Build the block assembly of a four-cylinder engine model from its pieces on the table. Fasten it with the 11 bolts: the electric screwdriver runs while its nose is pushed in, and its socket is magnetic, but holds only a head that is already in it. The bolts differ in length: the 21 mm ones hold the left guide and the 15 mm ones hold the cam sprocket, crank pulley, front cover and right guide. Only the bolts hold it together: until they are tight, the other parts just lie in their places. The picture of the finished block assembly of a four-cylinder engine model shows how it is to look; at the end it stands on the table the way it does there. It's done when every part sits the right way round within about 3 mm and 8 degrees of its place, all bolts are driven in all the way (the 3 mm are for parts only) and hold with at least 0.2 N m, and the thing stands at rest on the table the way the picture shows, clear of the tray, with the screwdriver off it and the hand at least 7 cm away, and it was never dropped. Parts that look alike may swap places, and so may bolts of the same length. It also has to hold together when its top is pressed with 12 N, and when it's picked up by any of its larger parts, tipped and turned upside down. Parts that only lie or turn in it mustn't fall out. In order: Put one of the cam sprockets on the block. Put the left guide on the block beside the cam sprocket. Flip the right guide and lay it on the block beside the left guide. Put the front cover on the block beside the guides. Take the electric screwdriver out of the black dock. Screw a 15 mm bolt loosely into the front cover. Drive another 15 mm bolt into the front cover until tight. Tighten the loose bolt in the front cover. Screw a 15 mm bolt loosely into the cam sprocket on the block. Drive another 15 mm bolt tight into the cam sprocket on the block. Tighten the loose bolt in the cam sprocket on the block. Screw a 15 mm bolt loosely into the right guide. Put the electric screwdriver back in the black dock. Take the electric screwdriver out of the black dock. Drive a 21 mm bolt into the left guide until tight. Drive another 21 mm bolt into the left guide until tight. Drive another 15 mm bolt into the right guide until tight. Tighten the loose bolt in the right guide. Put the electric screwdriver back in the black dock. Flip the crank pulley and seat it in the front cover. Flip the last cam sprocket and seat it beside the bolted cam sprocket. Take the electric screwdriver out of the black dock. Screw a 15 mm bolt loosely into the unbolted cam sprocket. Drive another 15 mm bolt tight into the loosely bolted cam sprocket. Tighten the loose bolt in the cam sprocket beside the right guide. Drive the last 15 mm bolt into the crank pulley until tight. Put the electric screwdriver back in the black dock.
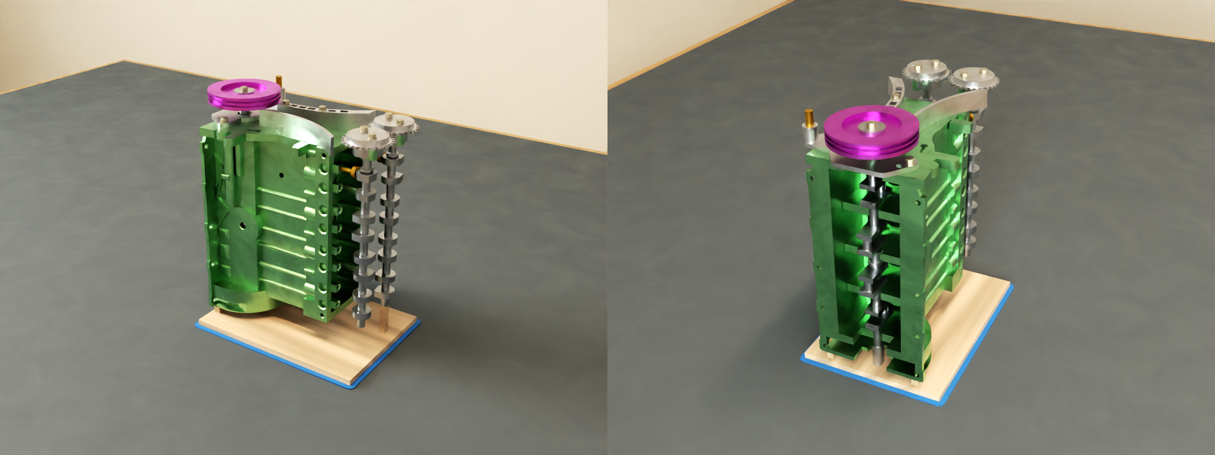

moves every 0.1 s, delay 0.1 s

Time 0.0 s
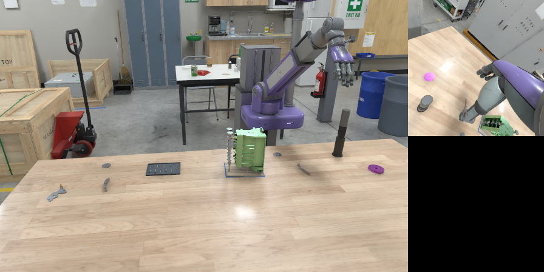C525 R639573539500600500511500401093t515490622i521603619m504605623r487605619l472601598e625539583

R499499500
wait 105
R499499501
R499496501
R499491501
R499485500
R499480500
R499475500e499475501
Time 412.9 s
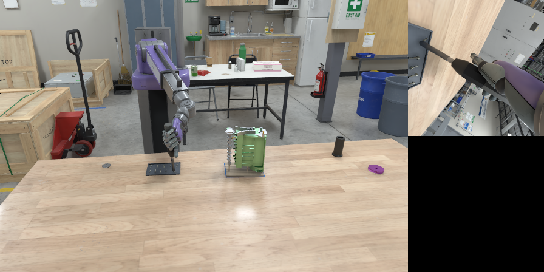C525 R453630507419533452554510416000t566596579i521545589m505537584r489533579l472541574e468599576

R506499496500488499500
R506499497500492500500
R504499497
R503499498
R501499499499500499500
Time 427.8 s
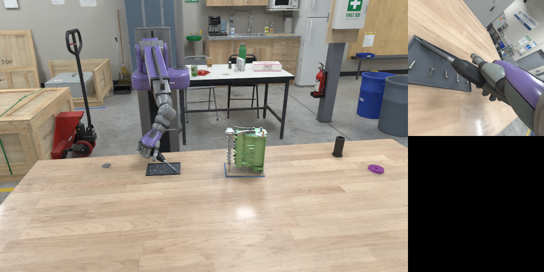C525 R435660532475596489462480410000t565596579i521545589m505536584r489533578l472541574e449607587

R497498496485492509500
R498497496486492508500
R498497496486492509500
R498497496485492509500
R498497496485492509500
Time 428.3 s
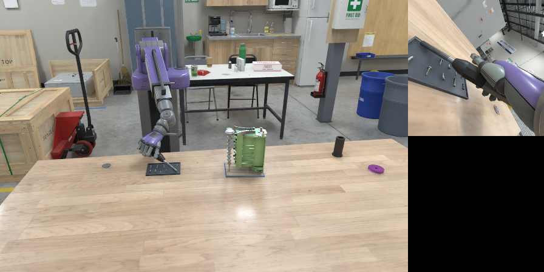C525 R434659528465586462479453414000t566596579i521545589m505536584r489533578l472541574e448617594

R498497496486492509500
R498496497486492509500
R498497497486493508500
R499500499490495504500
R499502500494498499500
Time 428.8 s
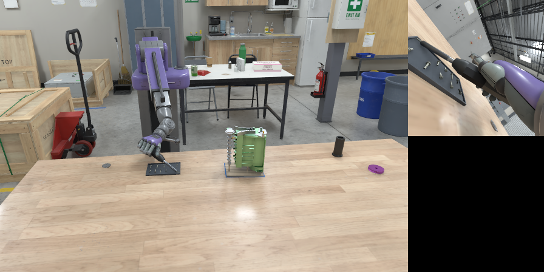C525 R433657526460568439497432426000t566596579i521545589m505536584r489533578l472541574e445627598

R498504501497500497500
R499503501498500497500l501499498
hold
R500500500
hold
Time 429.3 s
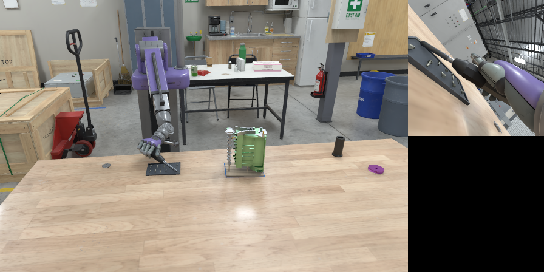C525 R433659526463567435495429430000t566596579i521545589m505536584r489533578l472540574e444629599

Ri500498496m500499495
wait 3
Rr500499496
hold
R499498501
R498494502r500499495
R496488503
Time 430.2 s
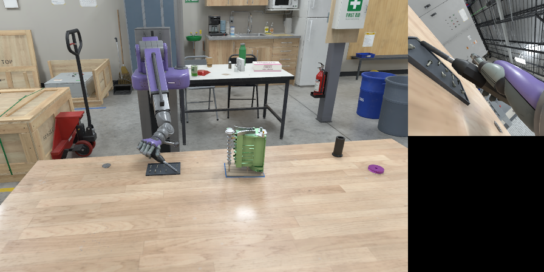C525 R433659525463567435495429430000t566596579i521545589m505536583r489532578l473540574e444629599

R494483504m500499494
R494481503i500498496
R496486502
hold
R499498501500500499500
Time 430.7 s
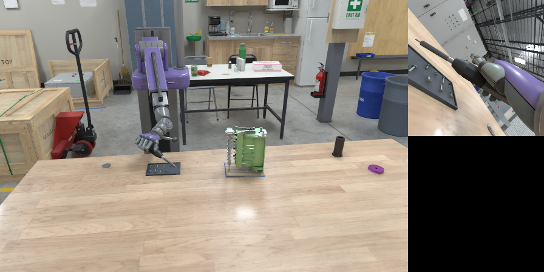C525 R431652526463567435496429430000t566596579i521545589m505536583r489532578l473540574e442624600

hold
hold
hold
hold
hold
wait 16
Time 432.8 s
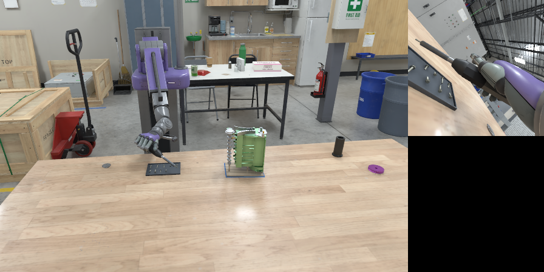C525 R431652526463567435495429430000t566596579i521545589m505536583r489532578l473540574e442624600

hold
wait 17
R501497500501500500500
R505492498502499501500
R511487494503498503500
R519483490504496505500
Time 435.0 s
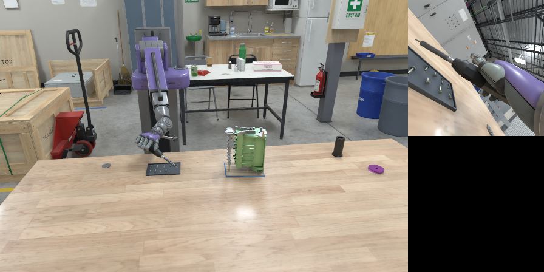C525 R432651526463567436497430428000t566596579i521545589m505536583r489532578l473540574e444621599

R527479487505494507500
R533473484505493509500
R535469483505493510500
R537466483505492510500
R537465484505492510500
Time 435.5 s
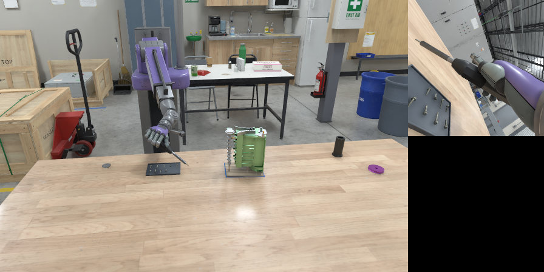C525 R447639518459567438514437423000t566596579i521545589m505536583r489532578l473540574e454609592

R536466485504492511500
R536466485503493511500
R536466485503493511500
R535466485503493511500
R535465486503493511500
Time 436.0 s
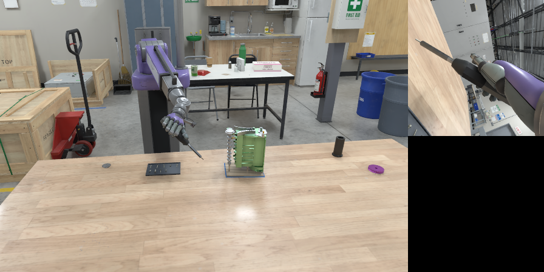C525 R465623510453562437535448422000t566596579i521545589m505536583r489532578l473540574e467595584

R535465486502493511500
R536464487502493511500
R537463487502493511500
R537463488503493511500
R537464488503493511500
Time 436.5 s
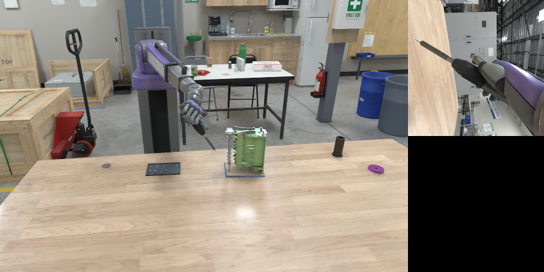C525 R484605502448555434554461425000t566596579i521545589m505536583r489532578l473540574e482580577

R537465489503492510500
R538466489503492510500
R539466489503491510500
R539467490503490511500
R540468491503490511500
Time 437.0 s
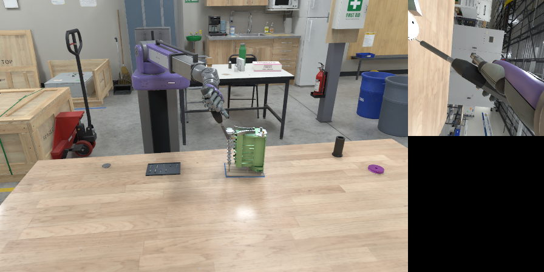C525 R503589496447548430569477432000t566596579i521545589m505536583r489532578l473540574e496565570

R541470493504490511500
R543472494504489510500
R544476496504488511500
R544481498505487511500
R545488501505486511500
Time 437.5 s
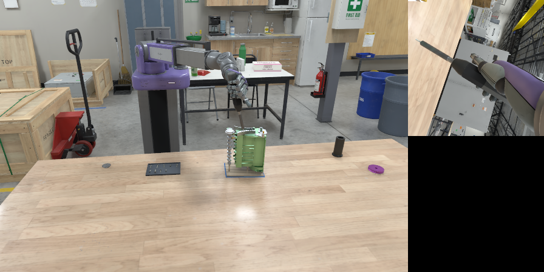C525 R526576492452542423584497445000t566596579i521545589m505536583r489532578l473540574e512552564

R542496504505487510500
R538503506506488509500
R530508506505490507500i500498496
R521511506504493505500
R511513504
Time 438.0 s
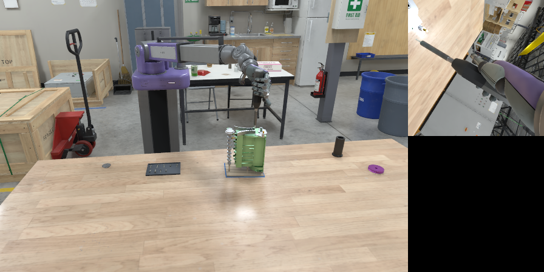C525 R544576493459541419591514462000t566596579i521545589m505536583r489532578l473540574e523550562

R503513503
hold
R498501501501499500500
R498498501
hold
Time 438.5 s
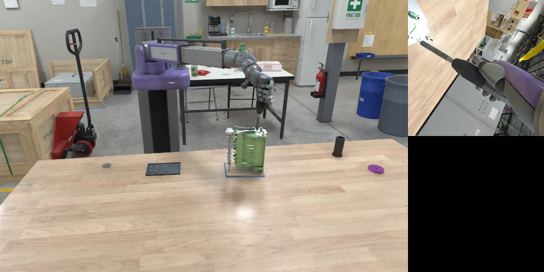C525 R547582494461542418592517465000t566596579i521545589m505536583r489532578l473540574e525553562

hold
hold
hold
hold
hold
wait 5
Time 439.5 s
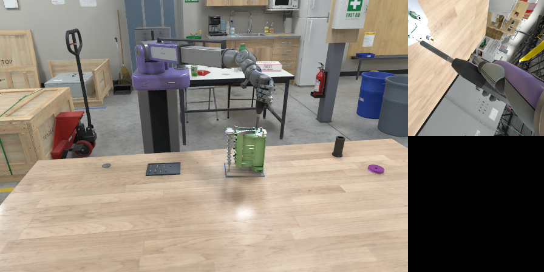C525 R547582494461542418592517466000t566596579i521545589m505536583r489532578l473540574e524553562

hold
hold
hold
hold
hold
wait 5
